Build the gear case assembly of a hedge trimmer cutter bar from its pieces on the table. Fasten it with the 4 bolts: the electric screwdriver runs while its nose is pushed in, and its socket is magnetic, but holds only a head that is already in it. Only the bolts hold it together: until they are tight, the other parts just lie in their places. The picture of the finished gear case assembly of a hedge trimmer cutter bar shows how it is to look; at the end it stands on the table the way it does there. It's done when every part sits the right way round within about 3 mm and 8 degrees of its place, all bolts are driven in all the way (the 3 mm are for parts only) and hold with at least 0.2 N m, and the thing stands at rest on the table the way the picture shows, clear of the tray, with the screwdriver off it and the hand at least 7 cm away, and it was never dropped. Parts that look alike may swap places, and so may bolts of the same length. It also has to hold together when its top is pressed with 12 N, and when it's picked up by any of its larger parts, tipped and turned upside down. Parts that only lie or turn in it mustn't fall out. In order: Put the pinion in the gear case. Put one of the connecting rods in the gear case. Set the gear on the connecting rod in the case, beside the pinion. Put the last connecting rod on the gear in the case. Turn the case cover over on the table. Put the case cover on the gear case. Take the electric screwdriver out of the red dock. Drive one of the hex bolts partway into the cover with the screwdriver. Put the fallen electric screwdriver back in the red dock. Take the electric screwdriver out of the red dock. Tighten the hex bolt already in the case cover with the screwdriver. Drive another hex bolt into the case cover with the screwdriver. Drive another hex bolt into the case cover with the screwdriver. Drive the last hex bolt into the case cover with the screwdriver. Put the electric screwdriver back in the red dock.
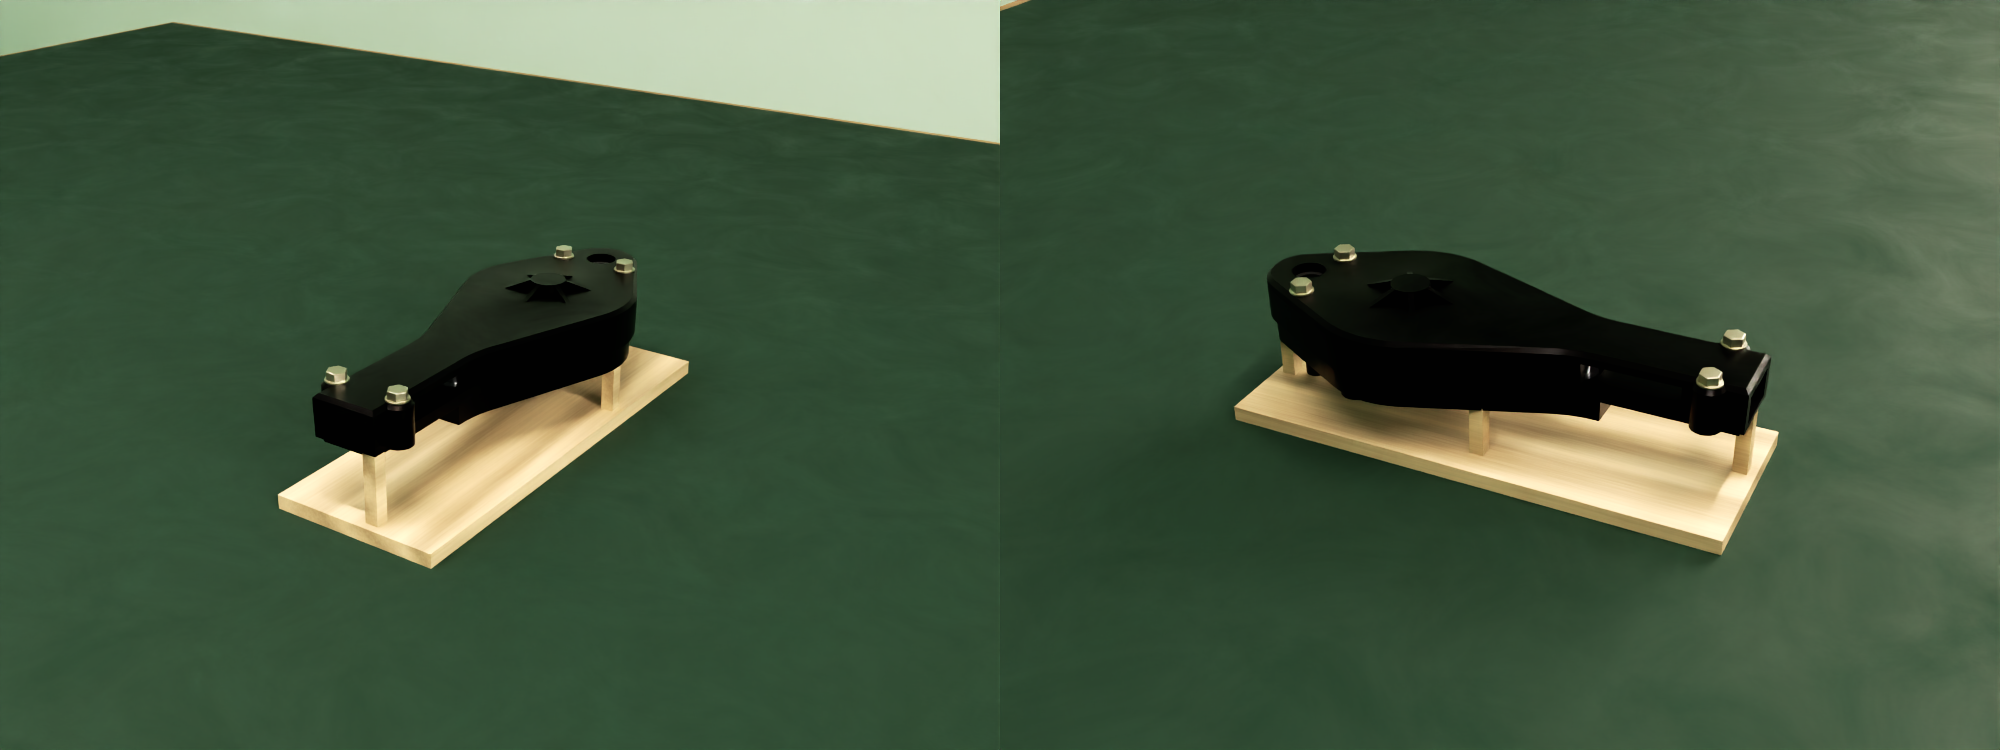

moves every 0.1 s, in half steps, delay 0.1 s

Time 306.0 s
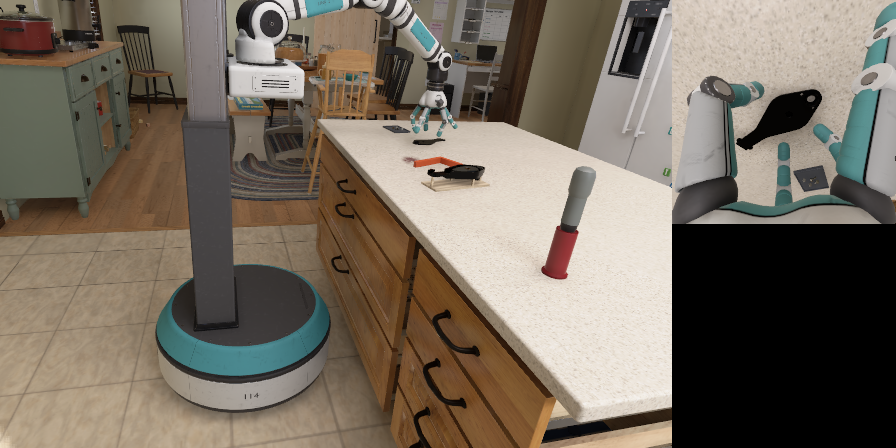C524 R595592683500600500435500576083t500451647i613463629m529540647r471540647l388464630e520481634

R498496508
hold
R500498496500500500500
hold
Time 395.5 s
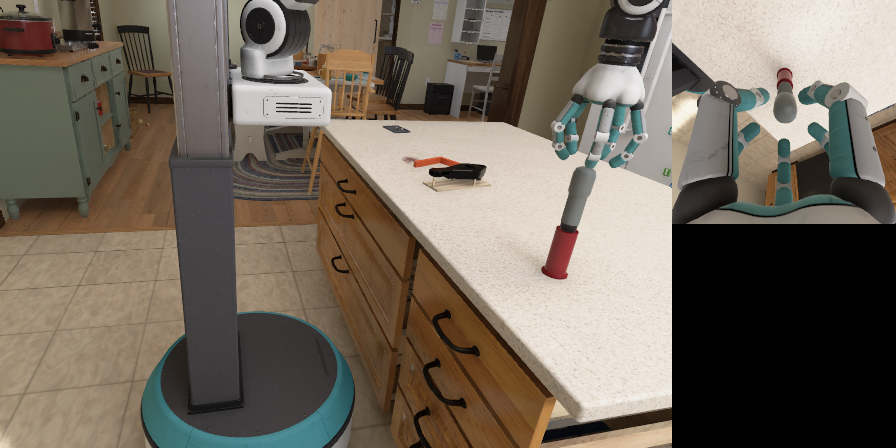C524 R614546443500600500524500403066t500459647i539487646m524533647r476533646l461487646e527445481

hold
hold
hold
hold
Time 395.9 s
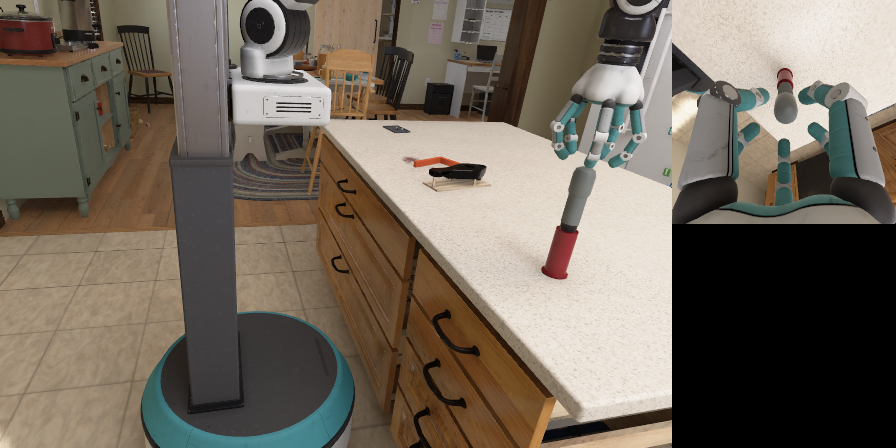C524 R614546442500600500524500403066t500459647i539487646m524533647r476533646l461487646e527445481

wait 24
R498500500t500501500i499500500m499499500r500499500l501500500
R500508498
R500518494t500502500i498501500m499498500r501499500l502501500
R499534490498500500500t500503499i496501499m497496499r503497499l504502499
R497546488t500510497i487504496m492489496r508489496l513505496
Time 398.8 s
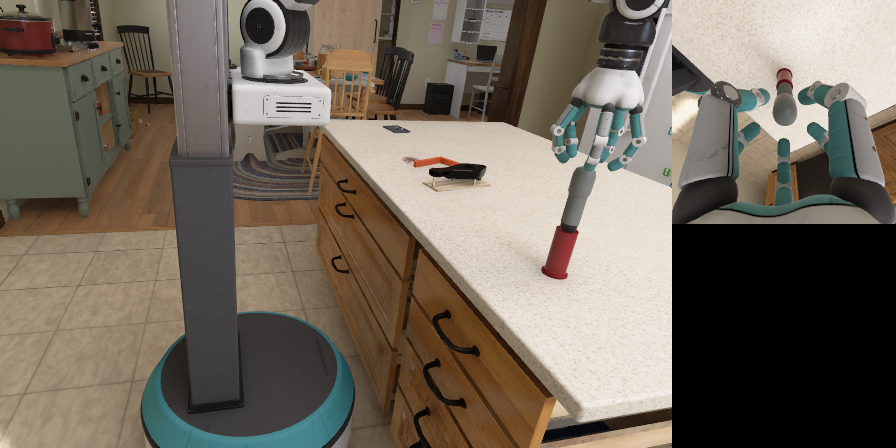C524 R614550441500600500524500403063t500460647i537488646m523532647r476532646l462488646e529448480

R496554492t500516494i479507492m487482491r513482492l521507492
R496552498t500499501i502500501m502502501r499501501l498499501
R496550500
R496548500t500489504i514495505m509513505r492511505l486495505
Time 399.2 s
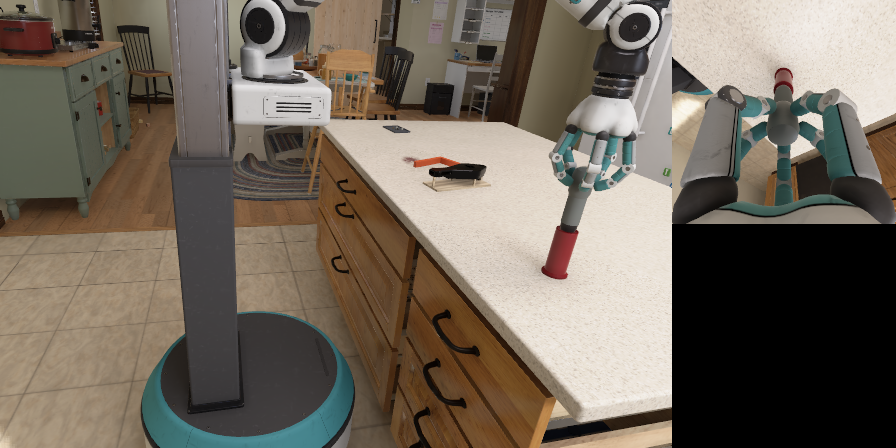C524 R614561440500600500524500403042t500469644i527491644m516522643r484523643l473491644e532452478

R496548500t500496501i507498502m504506502l494498502
R498546500i502499500
R498536502
R496520502i499500500
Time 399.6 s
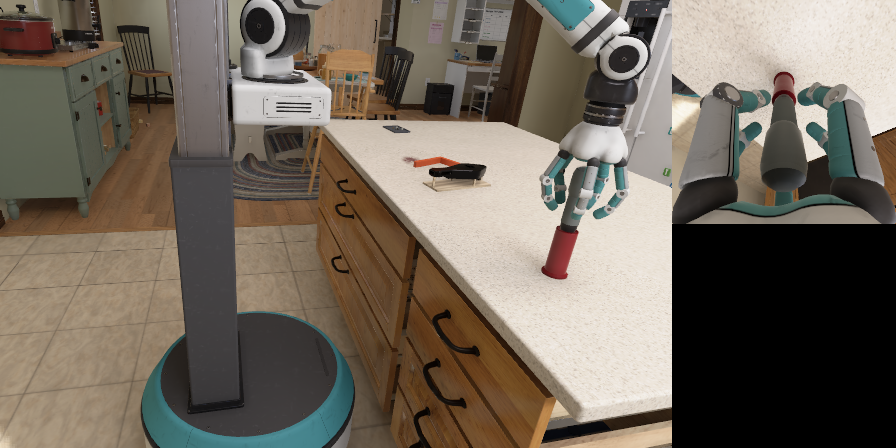C524 R613572440500600500524500403061t500462647i537488647m523531647r478531647l463488647e535456477

R496508502m500499500
hold
hold
R498496500500498500500
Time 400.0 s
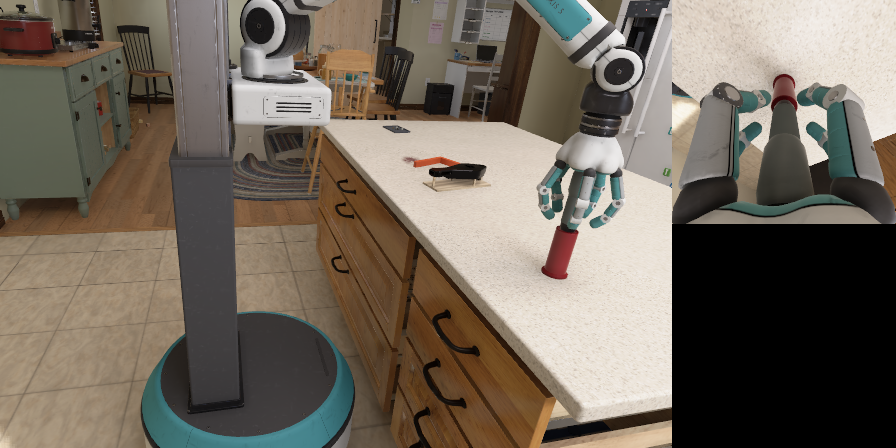C524 R613574440500600500524500403060t500462647i536488647m523531647r478531647l463488647e535457476

hold
R498498500
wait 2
R498500500
R498504500
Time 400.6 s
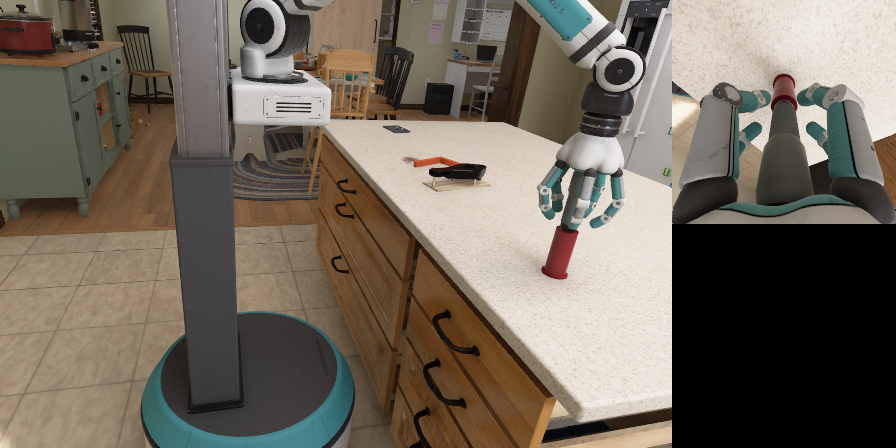C524 R613574440500600500524500403060t500462647i536488647m523531647r478531647l463488647e535457476

R498506500
R498506502
R498508502
R498512502
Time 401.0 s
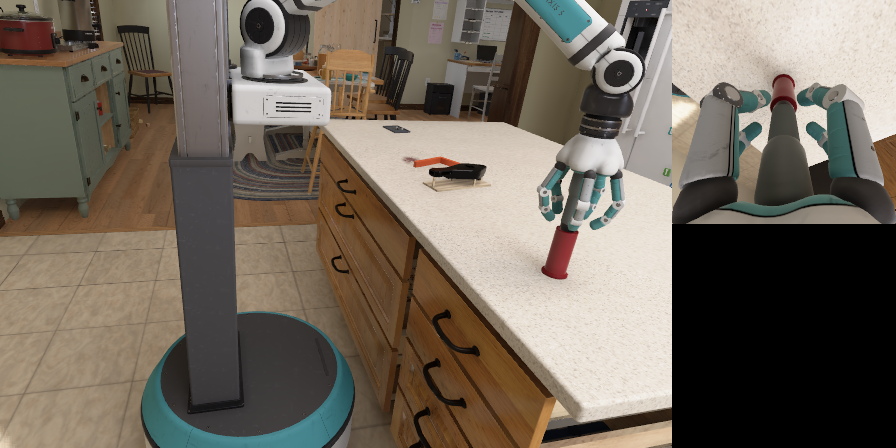C524 R614575440500600500524499403060t500462647i536488647m523531647r478531647l463488647e535458476

R498514502
R498498500500500500500
hold
hold
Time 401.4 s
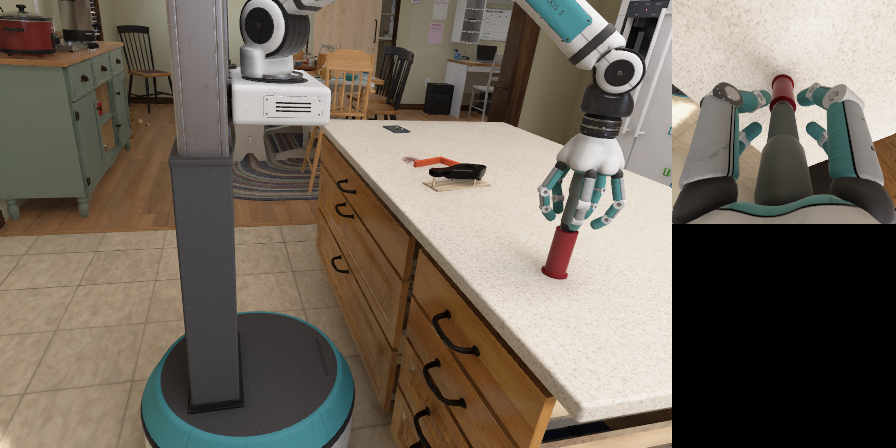C524 R614575440500600500524499403060t500462647i536488647m523531647r478531647l463488647e535458476

R496500502
hold
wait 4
Rt500503500i497501500m498497500r502497500l503501500
Rt500505500i495502500m496496500r503496500l505502500
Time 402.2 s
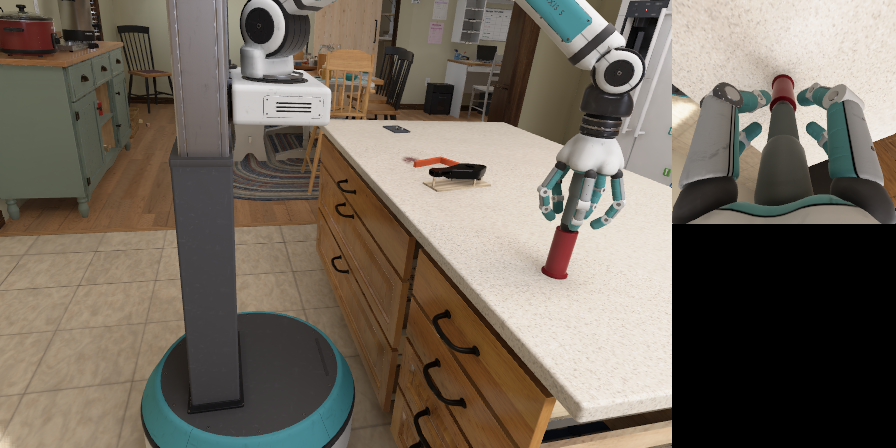C524 R614575440500600500524499403059t500462647i536488647m523530647r478531647l464488647e535457476

Rr503496500l505502500
Rt500505500i495502500m496496500r503496500l505502500
Rt500505500i495501500m497496500r503496500l505502500
Rt500505500i495501500m497496500r503496500l505502500
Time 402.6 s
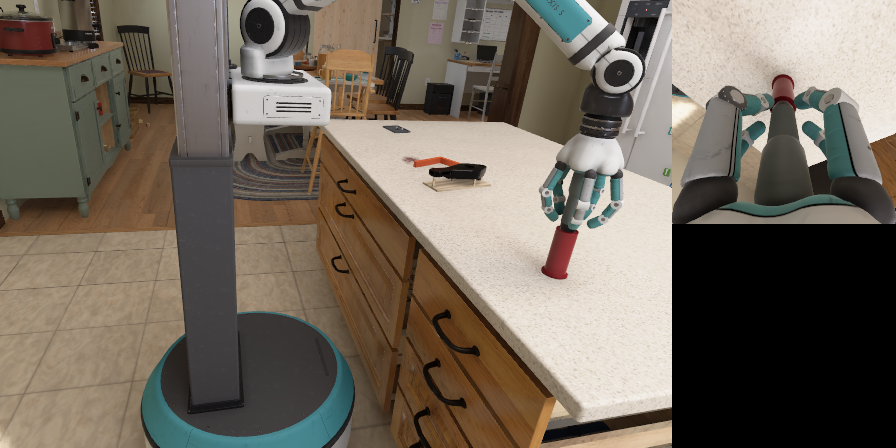C524 R614575440500600500524499403047t500469647i530490647m518526647r481526647l470490647e535457476

Rt500505500i495501500m497495500r503496500l505502500
Rt500505500i495502500m497495500r503496500l506501500
Rt500505500i495502500m497495500r503496500l506501500
Rt500505500i495502500m497495500r503495500l506501500
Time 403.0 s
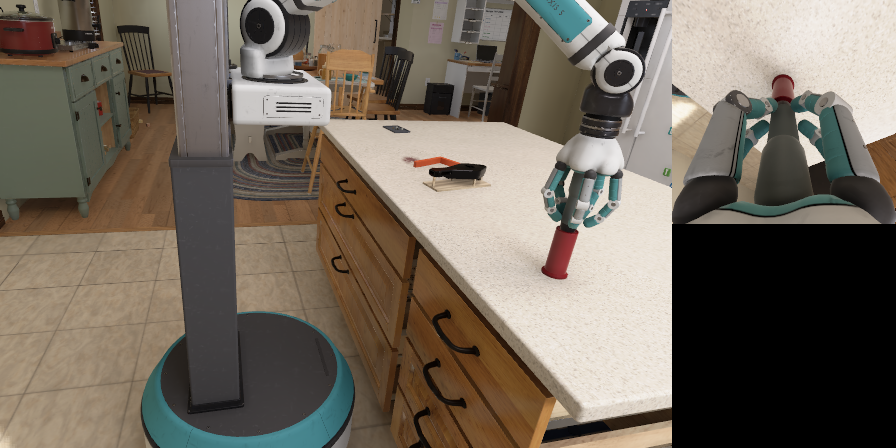C524 R614575440500600500524499403036t500474647i524492647m515520647r485521647l476492647e535457476

Rt500500499i495502500m497495500r503495500l506502500
Rt500499500i499500500m496495500r503495500l506502500
Rm496495499r504495499l501501499
Rm499499499r504495500
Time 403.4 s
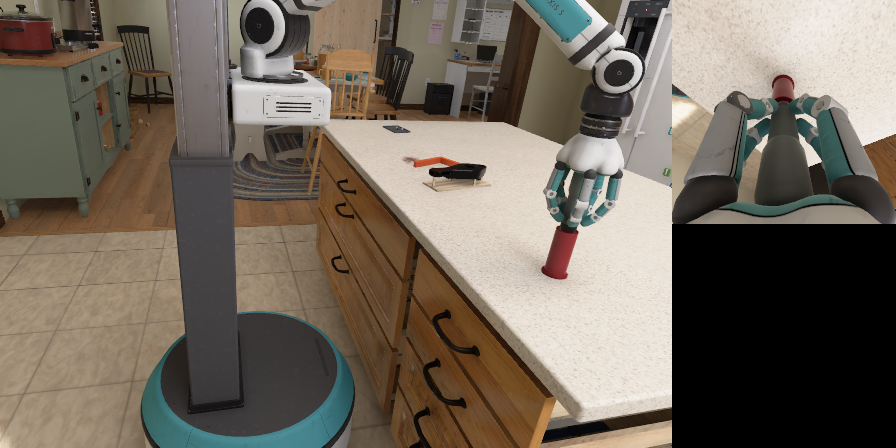C524 R614575440500600500524500403028t500474647i523492647m512516648r488516647l479493648e535457476

Rr504495500
Rt500512494i483506491m489486490r509487491l518506491
Rt500524487i468511479m480473478r519475477l533511478
Rt500533478i457514464m474464463r525466461l543514463
Rt500531479r524467463l542514464
hold
R498496502
R496488504
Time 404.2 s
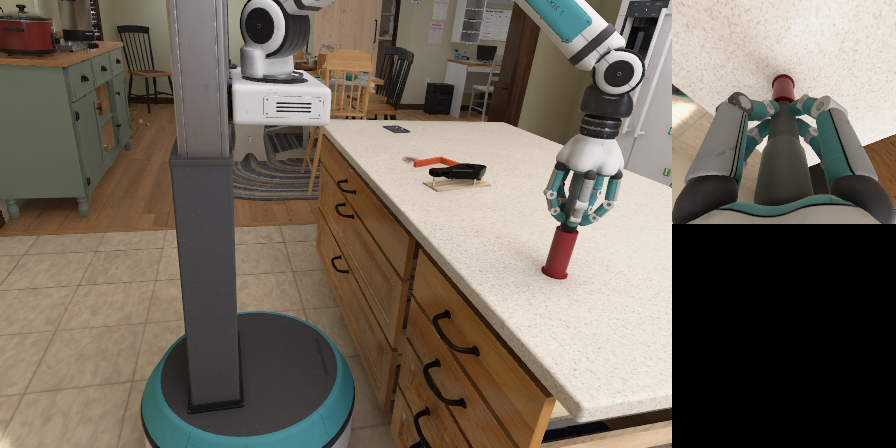C524 R614575440500600500524499403023t500477646i521494646m511515646r490514646l481494646e535457476

R498478504
R498464504
R500452502
R498444500
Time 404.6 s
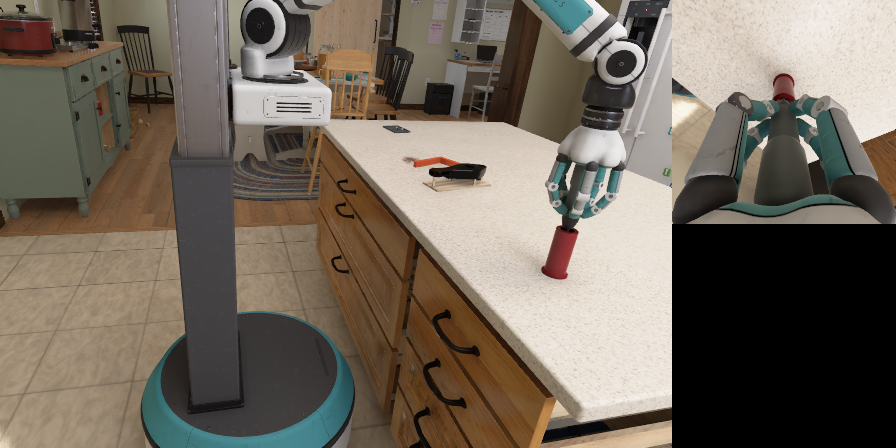C524 R614569440500600499524499403023t500477646i521494646m511515646r490514646l481494646e533454477

R498432498
R498420498
R498416500
R498426500500502502500
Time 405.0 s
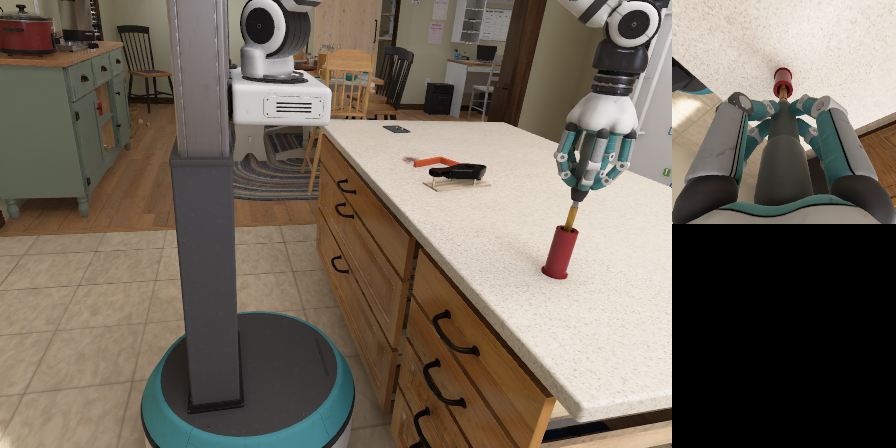C524 R614553440501600499524499403023t500477646i521494646m511515646r490514646l481494646e529448479

R498442502
R498460502
R498478504
R498488502
